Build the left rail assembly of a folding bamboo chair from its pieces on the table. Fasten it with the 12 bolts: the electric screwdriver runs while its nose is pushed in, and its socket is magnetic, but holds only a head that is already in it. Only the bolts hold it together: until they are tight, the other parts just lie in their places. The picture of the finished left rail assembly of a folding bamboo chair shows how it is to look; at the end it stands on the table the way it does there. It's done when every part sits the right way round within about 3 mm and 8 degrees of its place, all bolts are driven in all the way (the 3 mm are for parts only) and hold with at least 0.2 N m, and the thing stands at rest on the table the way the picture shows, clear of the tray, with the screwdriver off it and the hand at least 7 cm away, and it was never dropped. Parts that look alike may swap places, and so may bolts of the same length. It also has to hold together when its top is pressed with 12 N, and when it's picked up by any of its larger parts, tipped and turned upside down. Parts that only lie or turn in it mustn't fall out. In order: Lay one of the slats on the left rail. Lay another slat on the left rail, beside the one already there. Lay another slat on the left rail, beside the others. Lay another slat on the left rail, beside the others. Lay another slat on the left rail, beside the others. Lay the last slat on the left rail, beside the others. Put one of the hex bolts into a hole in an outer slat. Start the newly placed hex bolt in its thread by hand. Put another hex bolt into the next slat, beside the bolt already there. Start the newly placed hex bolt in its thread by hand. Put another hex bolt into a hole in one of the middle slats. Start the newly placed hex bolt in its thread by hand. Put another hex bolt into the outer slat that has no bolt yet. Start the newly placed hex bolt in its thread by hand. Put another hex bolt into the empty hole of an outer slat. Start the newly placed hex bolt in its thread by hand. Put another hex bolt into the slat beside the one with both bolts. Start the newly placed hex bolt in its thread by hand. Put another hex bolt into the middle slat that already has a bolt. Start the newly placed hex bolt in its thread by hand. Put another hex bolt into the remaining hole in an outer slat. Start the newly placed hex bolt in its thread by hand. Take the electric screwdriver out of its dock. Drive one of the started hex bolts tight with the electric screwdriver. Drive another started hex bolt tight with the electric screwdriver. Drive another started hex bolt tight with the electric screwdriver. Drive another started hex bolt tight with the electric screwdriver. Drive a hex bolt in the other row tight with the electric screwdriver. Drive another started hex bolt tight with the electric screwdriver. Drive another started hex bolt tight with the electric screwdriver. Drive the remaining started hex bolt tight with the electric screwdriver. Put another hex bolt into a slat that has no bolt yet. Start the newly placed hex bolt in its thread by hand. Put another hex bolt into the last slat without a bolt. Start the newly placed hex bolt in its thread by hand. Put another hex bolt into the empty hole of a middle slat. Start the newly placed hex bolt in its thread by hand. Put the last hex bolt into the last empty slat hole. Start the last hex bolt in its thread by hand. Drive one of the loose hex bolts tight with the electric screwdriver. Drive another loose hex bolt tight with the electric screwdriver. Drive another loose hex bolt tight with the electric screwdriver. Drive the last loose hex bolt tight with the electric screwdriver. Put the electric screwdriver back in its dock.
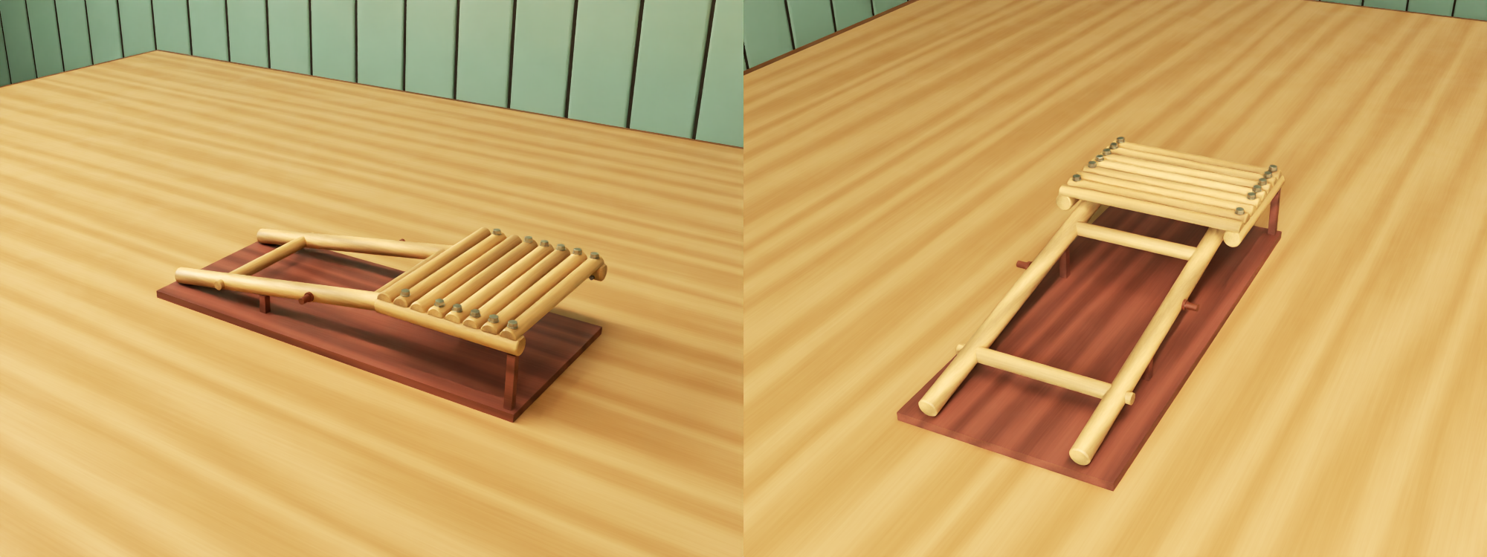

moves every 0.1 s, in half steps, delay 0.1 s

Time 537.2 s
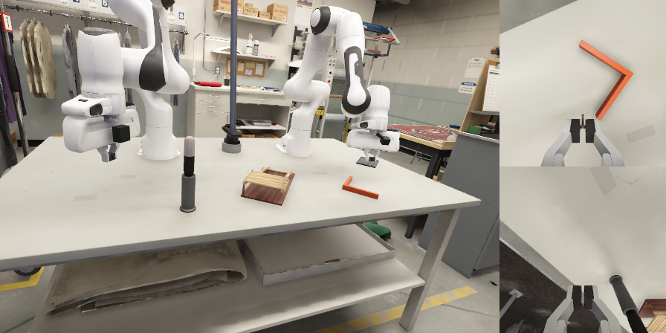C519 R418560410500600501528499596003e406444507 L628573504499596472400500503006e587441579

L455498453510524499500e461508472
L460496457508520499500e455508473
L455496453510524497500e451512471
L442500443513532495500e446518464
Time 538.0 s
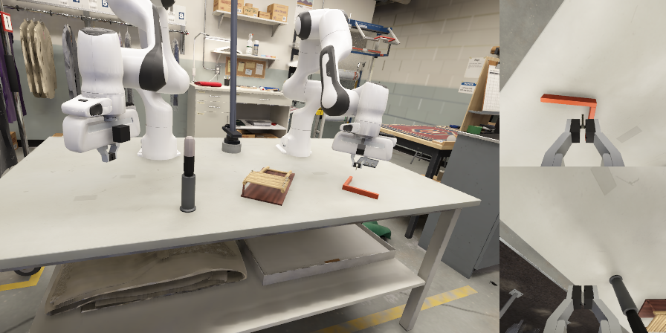C519 R418560410500600501528499596003e406444507 L604572480497600493411500545006e568447565

L405500448518544486500e426536474
L402498459516544486500e413538485
L401494469514544483500e408538498
L398494477512544481500e407540506
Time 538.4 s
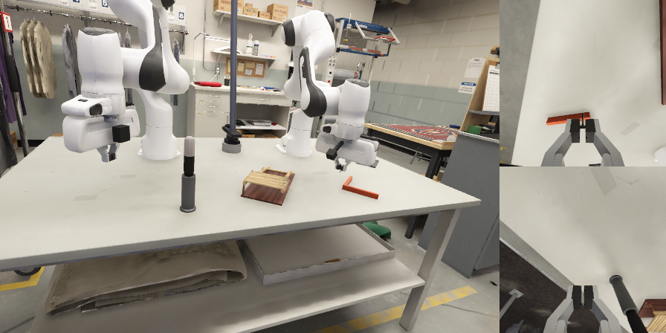C519 R418560410500600501528499596003e406444507 L584572469506600506430500571006e554454559

L395498483512544479500
L391502488510544479500e436530513
L392504494508544479500
L389504504508544479500
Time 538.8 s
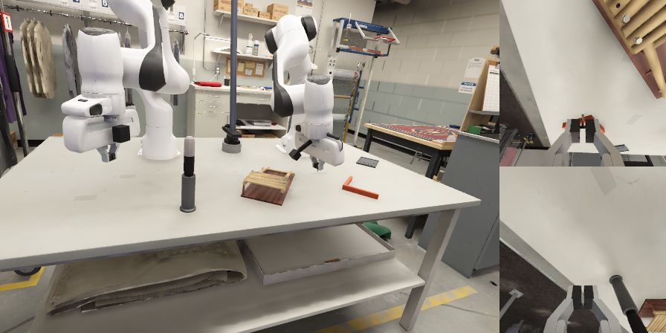C519 R418560410500600501528499596003e406444507 L563571464522597510456501590006e537461561

L394502509506542479500
L394500513504542480500
L395500519502542480500e443524542
L393496523500542480500e438528554
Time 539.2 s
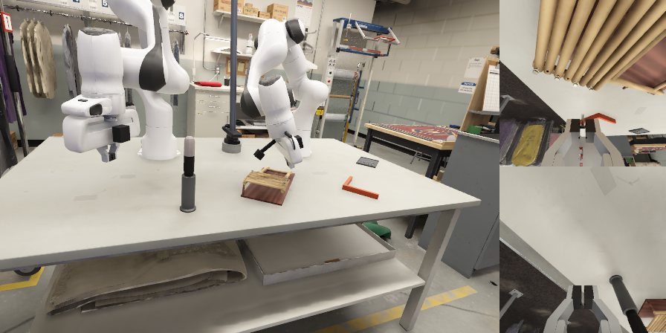C519 R418561410500600501528499596003e406444507 L540572465539592505486500599006e527465566

L395496525498540478500
L403496520496538479500
L418504515498532484500
L437508509497526488500
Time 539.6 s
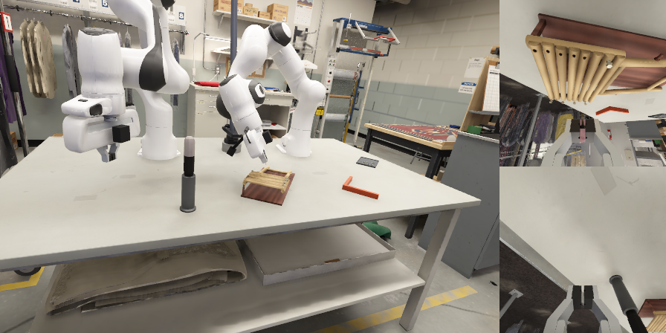C519 R418561410500600501528499596003e406444507 L518571469552585492516500599006e516470576

L459506506497516492500
L475508505498510496500
L492506503
hold
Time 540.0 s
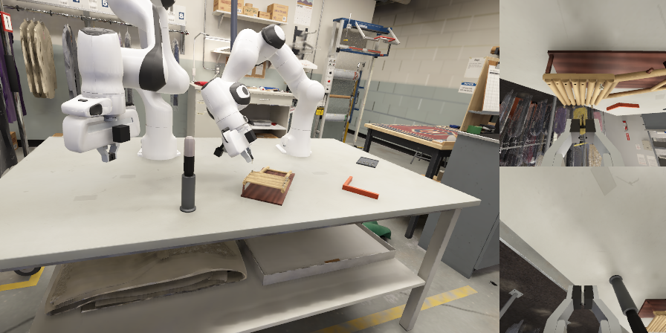C519 R418560410500600501528499596003e406444507 L509572471555582483528500596006e512473579

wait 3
L500500500
hold
hold
L500502500
L500506500
L500516500
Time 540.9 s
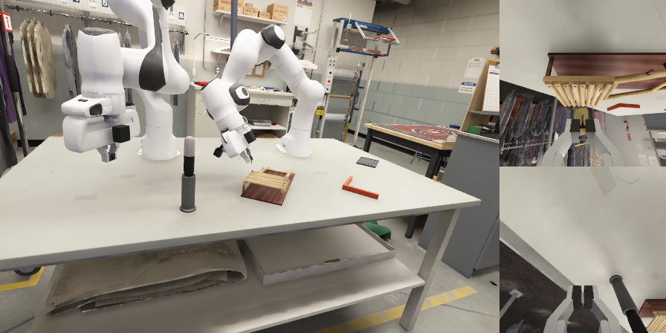C519 R418560410500600501528499596003e406444507 L508573471555582483529500596006e512473579

L500526500
L500530500
L500528500
L500524500
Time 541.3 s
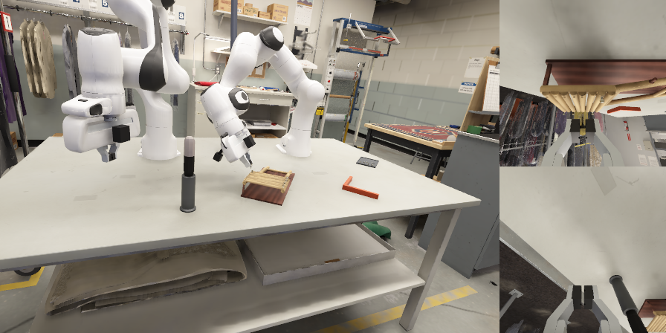C519 R418560410500600501528499596003e406444507 L508577471555581483529500596006e511476578

L500518500
L498512500500502500500
L500508500
hold
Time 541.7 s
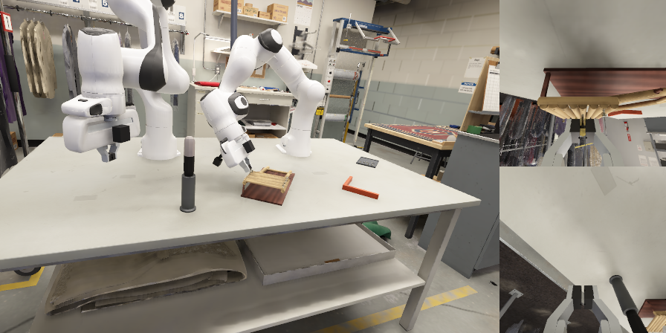C519 R418560410500600501528499596003e406444507 L508581471555581483530500596006e510478577

hold
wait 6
L498502500
hold
L500504500
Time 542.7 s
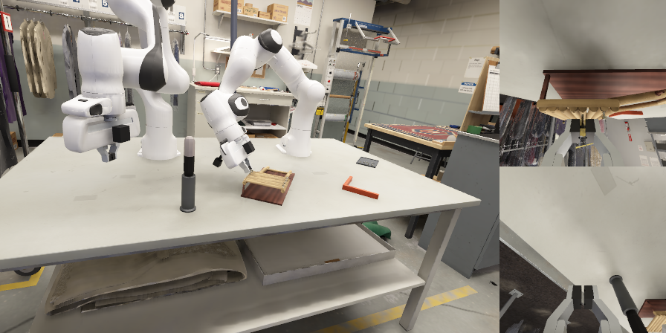C519 R418560410500600501528499596003e406444507 L508582471555581482530500595006e510478577

L502504500
hold
L500504500
hold
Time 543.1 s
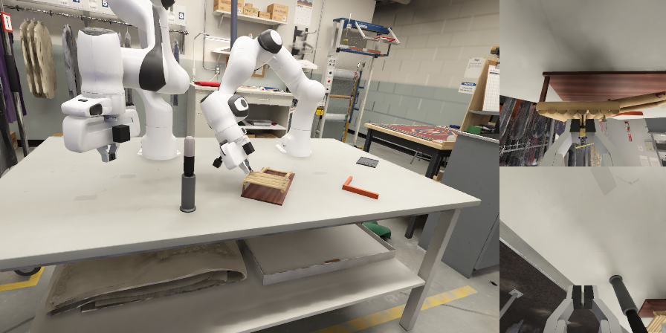C519 R418560410500600501528499596003e406444507 L508583471555581483530500595006e510479577

hold
hold
hold
hold
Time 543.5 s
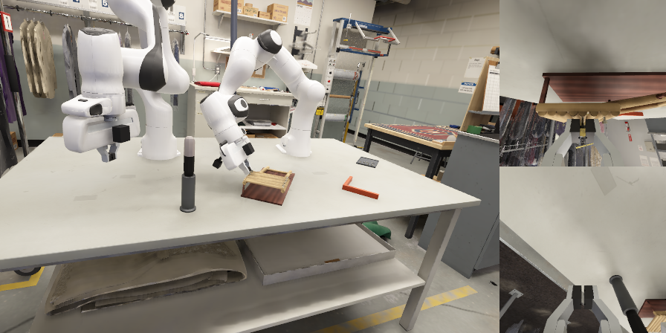C519 R418560410500600501528499596003e406444507 L508583471555581483530500595006e510479577

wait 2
Le493508507
L500502502
Le489512511
hold
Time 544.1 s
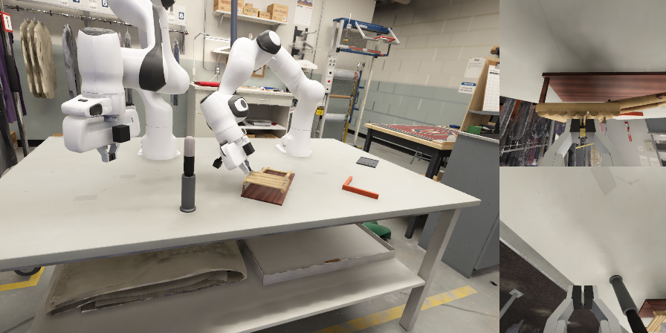C519 R418560410500600501528499596003e406444507 L508583471555581483530500595006e509480578

L500502502
L502504502
L500504502
L498504502
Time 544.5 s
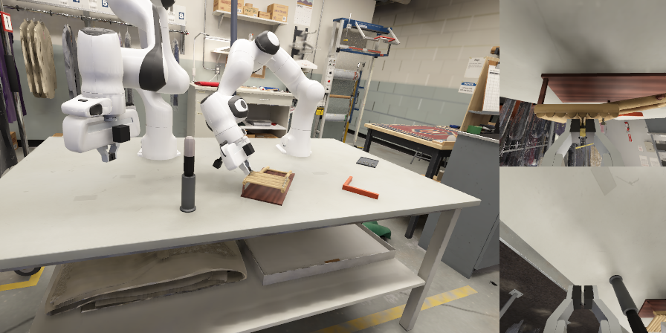C519 R418560410500600501528499596003e406444507 L508584471555581483530500595006e508481579

L498502500
hold
L500502498
L500504498
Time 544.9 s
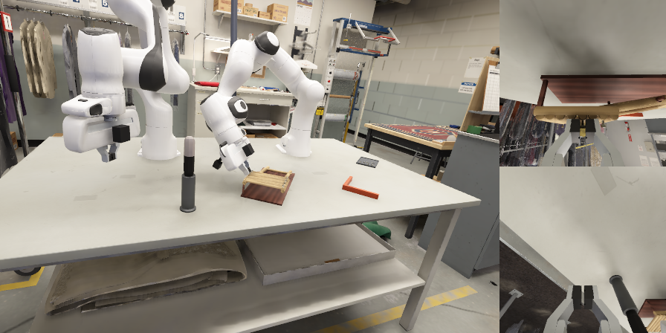C519 R418560410500600501528499596003e406444507 L508584471555581482530500595006e508481579

L500504500
hold
hold
hold
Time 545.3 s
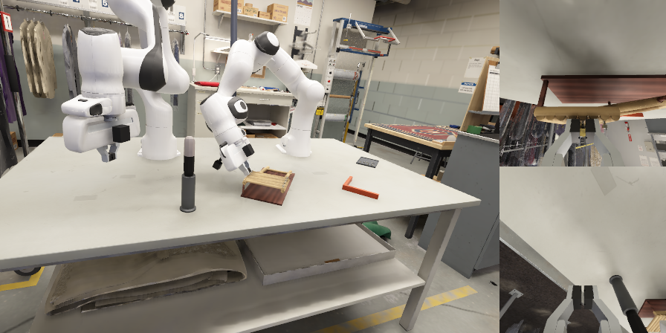C519 R418560410500600501528499596003e406444507 L508584471555581482530500595006e508481579

hold
L498502502500500500507
hold
hold
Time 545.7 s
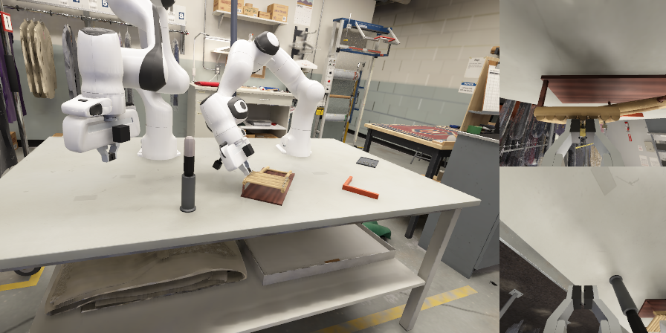C519 R418560410500600501528499596003e406444507 L508584471556581482530500595006e508482579

L500502500
hold
L502498498502500504500
L502496500503500508500
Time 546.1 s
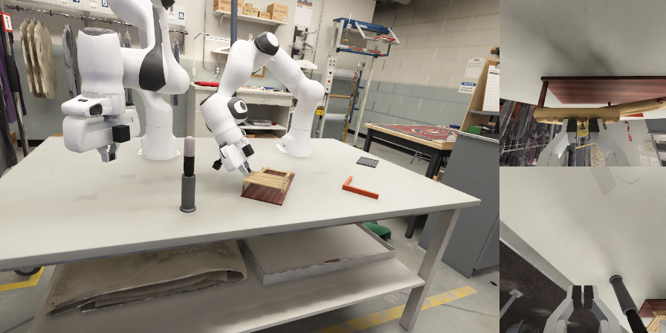C519 R418560410500600501528499596003e406444507 L508585471556581482530500595013e508482579

L504496498506500517500
L504496498507500525500
L504494498511498531500
L502496500512500538500
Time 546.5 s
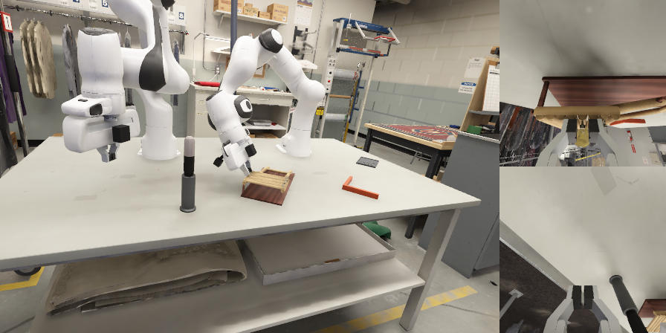C519 R418560410500600501528499596003e406444507 L509584471546588485530500595013e512477576

L504498498514500540500
L504498498514500540500
L502498500512496538500
L500498500510494535500
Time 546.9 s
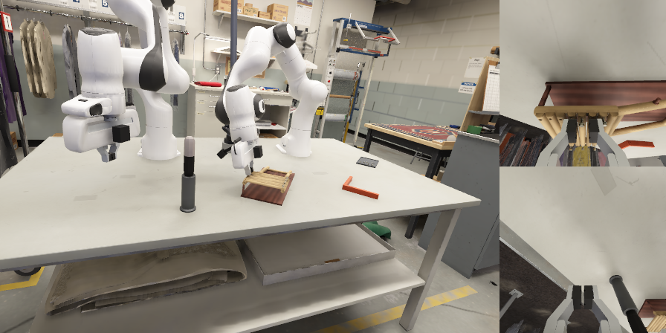C519 R418560410500600501528499596003e406444507 L509584471521598493530500595013e522468570

L500498500509492527500
L500498500506492519500
L498500500503494510500
L500502500502494504500
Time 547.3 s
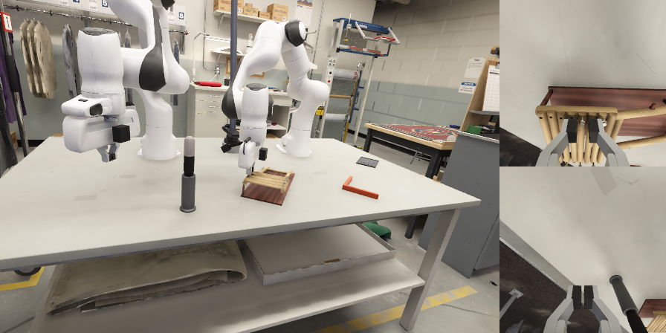C519 R418560410500600501528499596003e406444507 L509583471502600499525500597013e530464565

hold
hold
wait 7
L502500498
Le496502502
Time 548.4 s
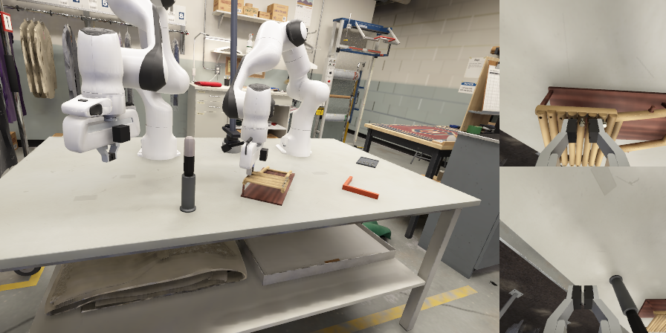C519 R418561410500600501528499596003e406444507 L509584471500600500523500597013e530464565

hold
L498500500500500500497
L500500500500498500508
L500500500
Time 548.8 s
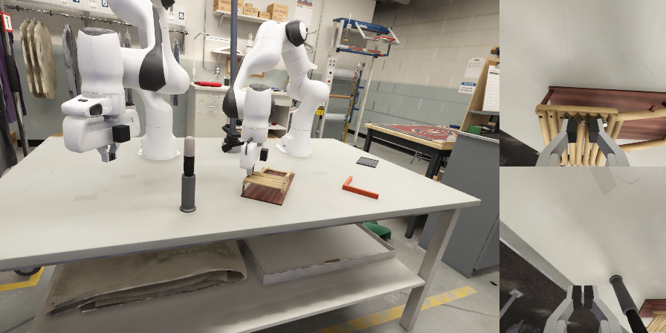C519 R418560410500600501528499596003e406444507 L509584471500600500523500597013e530464565

L500500500500500500497
hold
hold
L500500500500500500497
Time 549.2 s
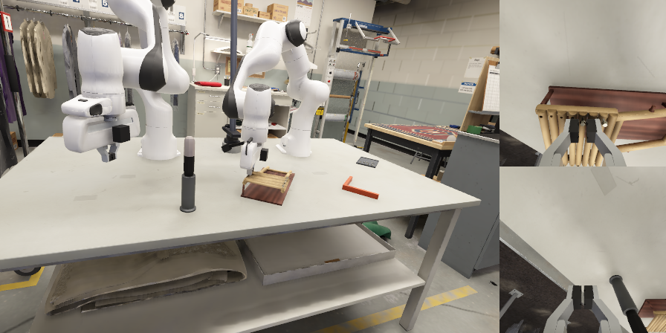C519 R418560410500600501528499596003e406444507 L509583471500600500522500597006e529464565

hold
L500500500500508500500
L500502500500530500508
L500502498500558500500
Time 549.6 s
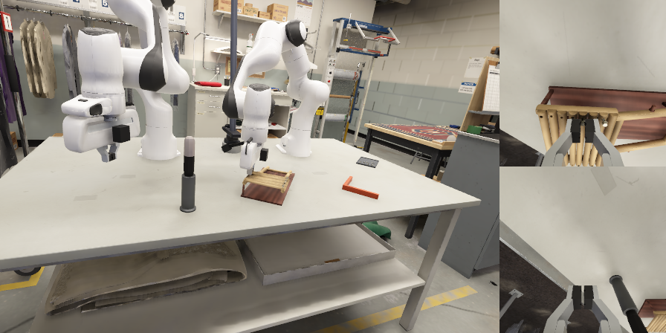C519 R418560410500600501528499596003e406444507 L509583471500600500524500597005e530464565

L500504500500588500500
L500504500500608500500
L500504500500616500500e524496484
L500506500500616500500
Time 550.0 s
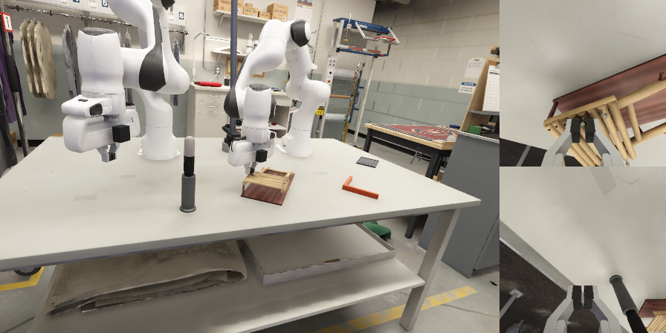C519 R418560410500600501528499596003e406444507 L509583471500600500574500567006e534463562

L502506502500616500500
L502506500500616500500
L502504500500616500500
L500504500500616500500
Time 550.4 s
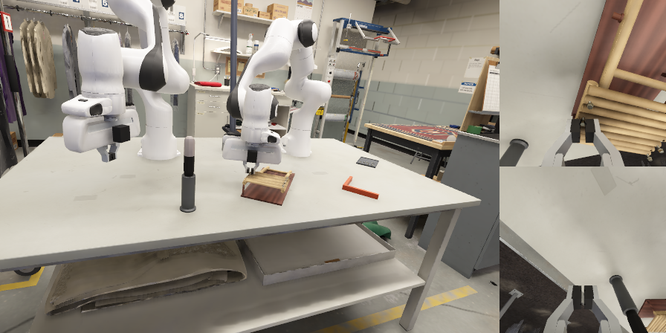C519 R418560410500600501528499596003e406444507 L509584471500600501600500498006e540461559

L500504500500616500500e522500486
L500504500500614500500
L500504500500614500500
L500504500500616500500
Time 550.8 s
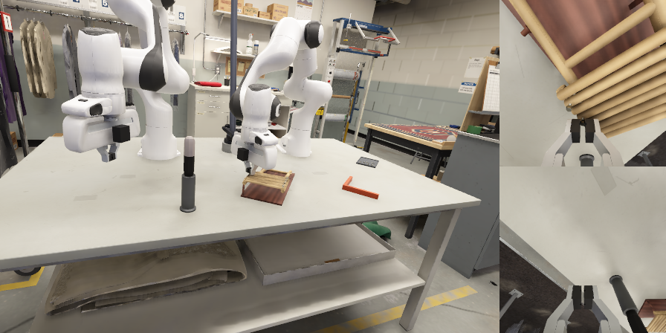C519 R418560410500600501528499596003e406444507 L509584471501600501556501417006e545461556

L500504500500616500500
L500504500502616502500
L500504500502616500500e524502486
L502504500500616500500
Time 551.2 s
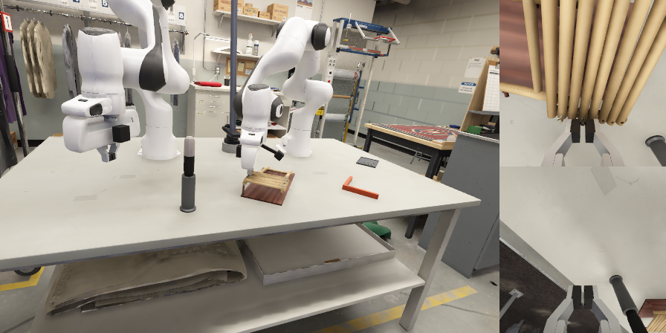C519 R418560410500600501528499596003e406444507 L509584471501600501475501403006e551461553

L502504500500616500500
L502504500502616500500
L502504498502616500500
L502504498500616502500e524506486
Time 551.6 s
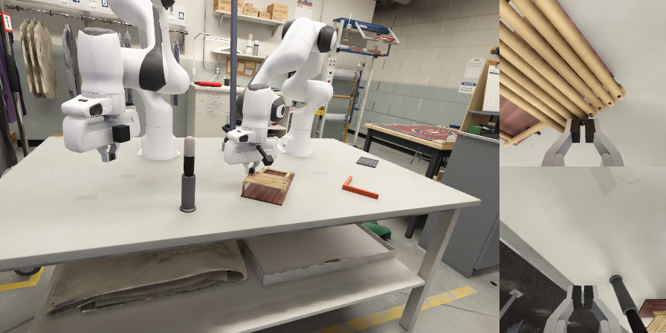C519 R418560410500600501528499596003e406444507 L509584471501600500410501456006e557461551

L502504498500614502500
L502504498500614500500
L502504498500616500500
L502504498500608500500
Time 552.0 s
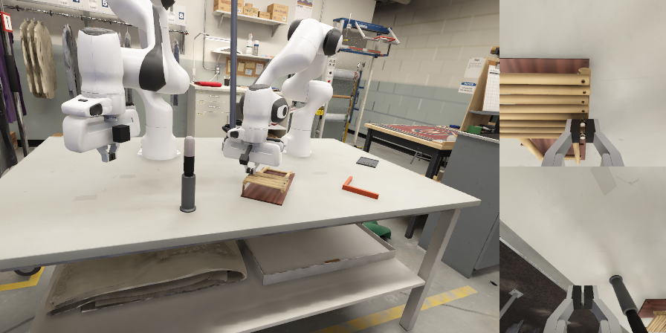C519 R418560410500600501528499596003e406444507 L509584471501600500408501538006e563462548

L502504498500584500500
L502502498500556500500
L502500498500528500500
L500498500
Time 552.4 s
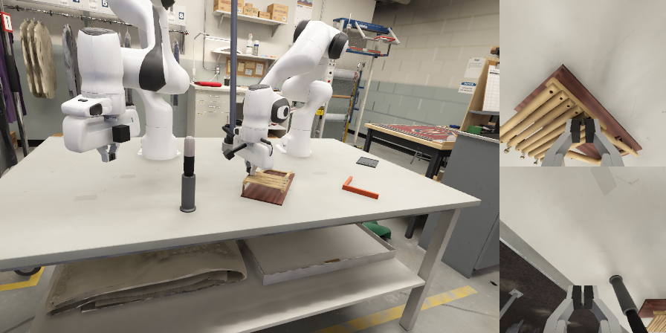C519 R418560410500600501528499596003e406444507 L509584471500600500448500586006e568464546

hold
L500496500
hold
hold
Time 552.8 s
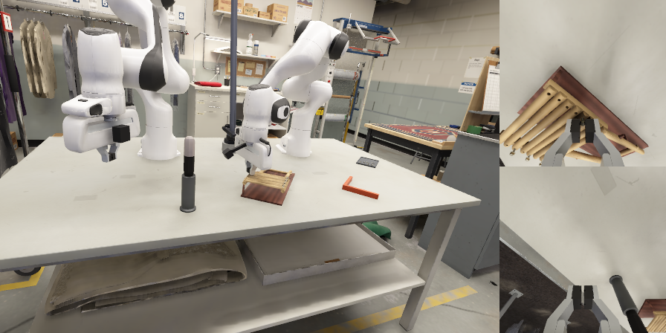C519 R418561410500600501528499596003e406444507 L509583471500600500451500587006e568464546

hold
hold
hold
hold
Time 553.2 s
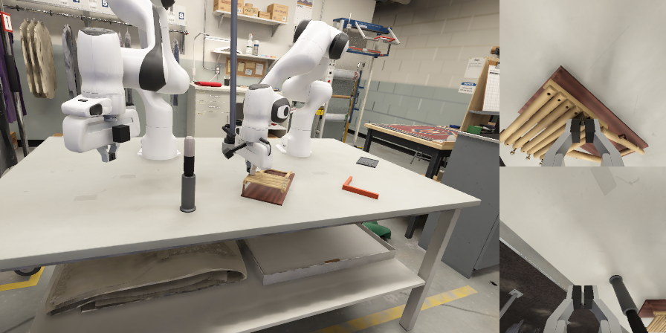C519 R418561410500600501528499596003e406444507 L509583471500600500451500587006e568463546

hold
hold
hold
hold
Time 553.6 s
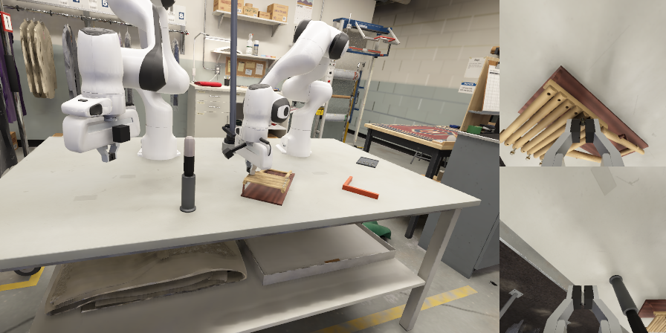C519 R418560410500600501528499596003e406444507 L509583471500600500451500587006e568463546

hold
hold
hold
hold
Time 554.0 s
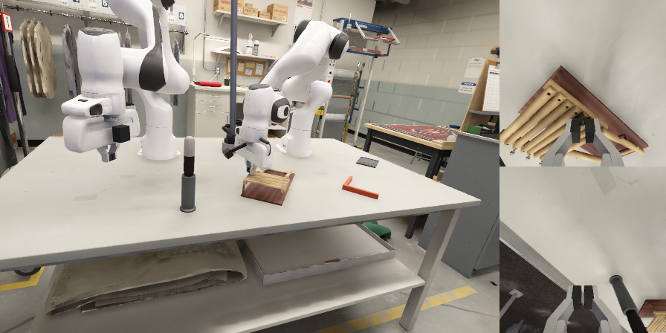C519 R418560410500600501528499596003e406444507 L509583471500600500451500587006e568463546

hold
L500502500
L498502500500500500514
L500502500500500500507
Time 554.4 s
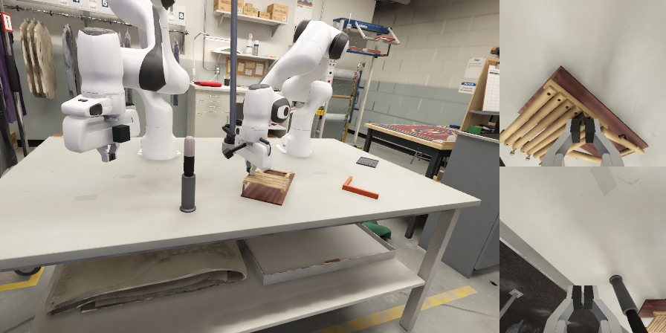C519 R418560410500600501528499596003e406444507 L509583471500600500451500587006e568464546

L500500500
hold
hold
hold
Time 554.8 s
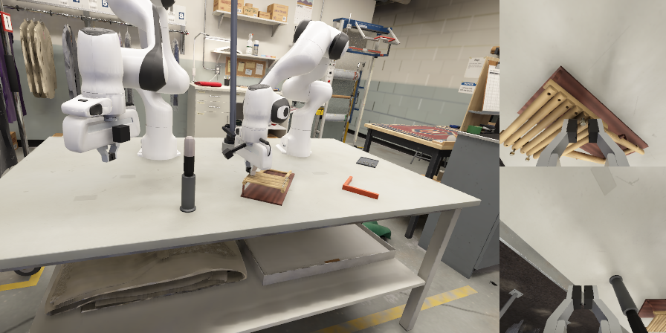C519 R418560410500600501528499596003e406444507 L509584471500600500451500587013e568464546

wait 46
L500498500
L500496500
L502488498500498500500
L504480498500496500509
L512470499502490500500
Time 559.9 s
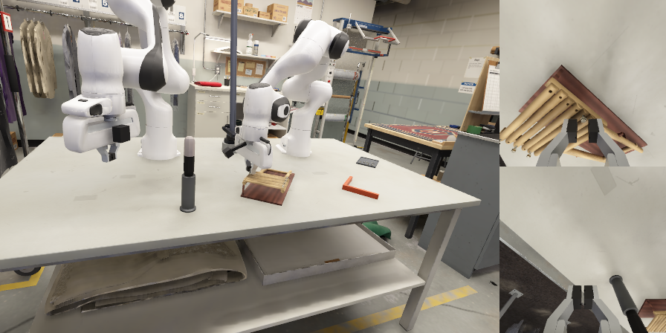C519 R418561410500600501528499596003e406444507 L509582471500600500451501587013e568463546

L522464500506480501500
L539462496508466499500
L553468498510452499500e510476523
L566478501512440499500
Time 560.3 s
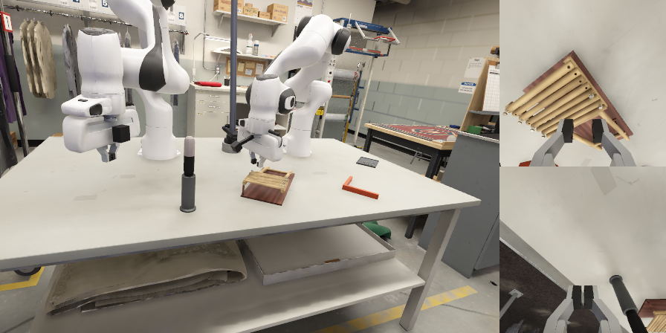C519 R418561410500600501528499596003e406444507 L515575470500600504435497576022e570459550

L572486504514432500500
L580496505518426502500
L584500501518424504500
L589502500515424506500
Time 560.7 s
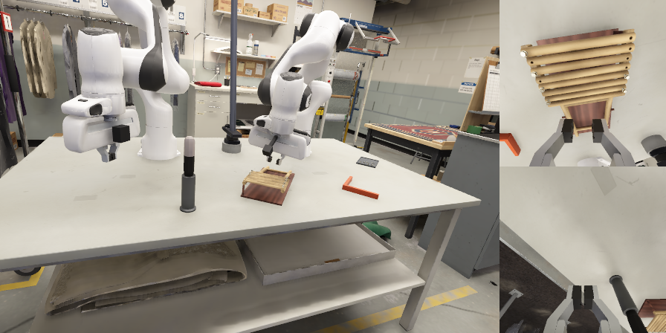C519 R418561410500600501528499596003e406444507 L531572472495599513406490534022e574455554

L585500499515424508500
L580500501515424508500
L580500501513424507500
L578500502513426507500
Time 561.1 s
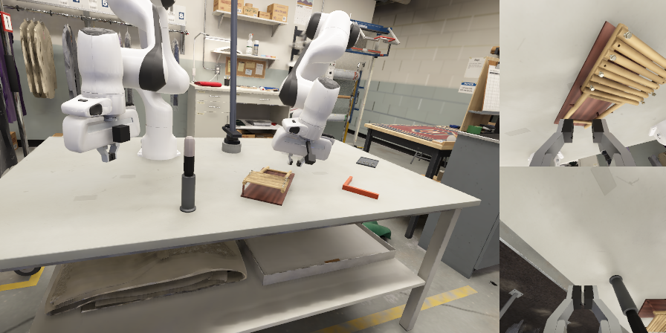C519 R418561410500600501528499596003e406444507 L548572472481597517404485477022e580453556

L578500502513426505500
L576500506516426504500
L576498508520424502500
L573498512522426504500
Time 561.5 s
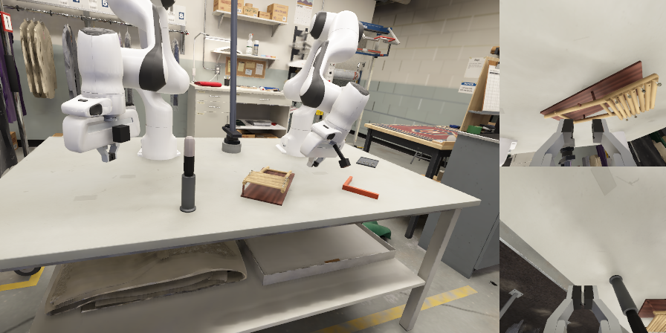C519 R418561410500600501528499596003e406444507 L564572473468594513431486428022e585451560

L577498510521426506500e513494511
L577500512521426508500
L577502512519426510500
L577500516519426510500
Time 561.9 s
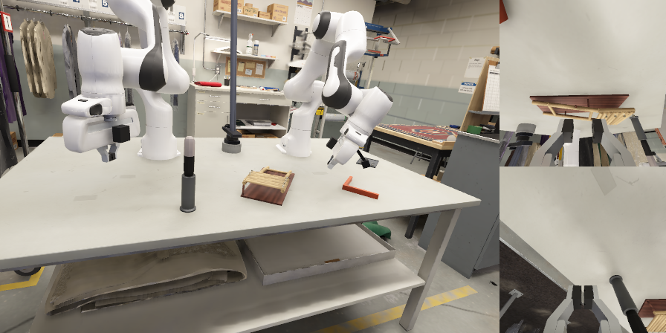C519 R418561410500600501528499596003e406444507 L580572476458590507481498402022e588450562

L574496522519428510500
L572496526521428510500
L573500528523428511500
L573502528523428511500
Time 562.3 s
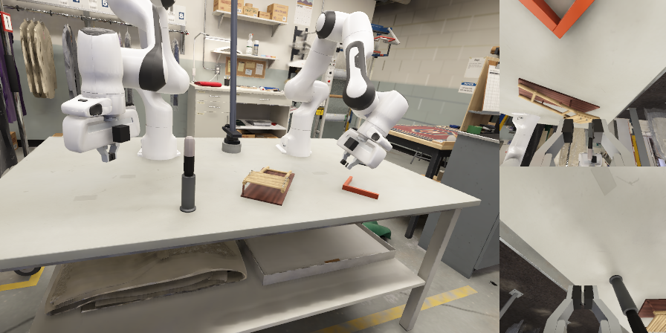C519 R418561410500600501528499596003e406444507 L595572481450587494534513407022e592448566

L571500530523428513500
L569500532520428516500
L569498534518428520500
L571498536518428520500
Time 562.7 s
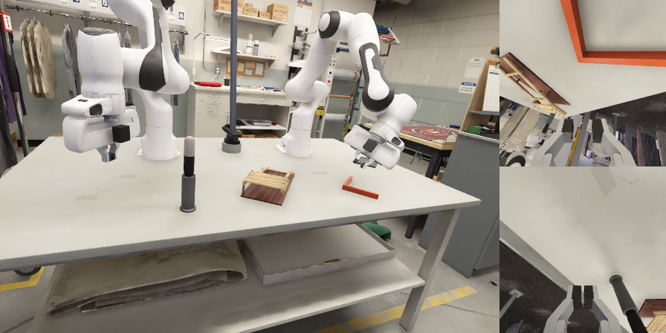C519 R418561410500600501528499596003e406444507 L610572487448583480574532440022e595447570

L570498538518428520500
L570500542518428520500
L568500546520428520500
L565500547520428522500
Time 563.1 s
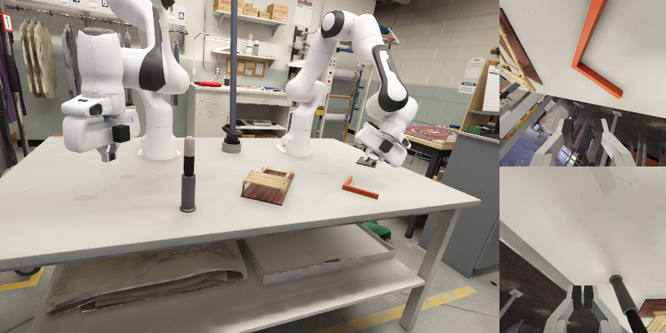C519 R418561410500600501528499596003e406444507 L625571496451579463586549490022e597445575

L565502547520430524500
L565502547515430526500
L565504549513430528500
L563500549511428527500
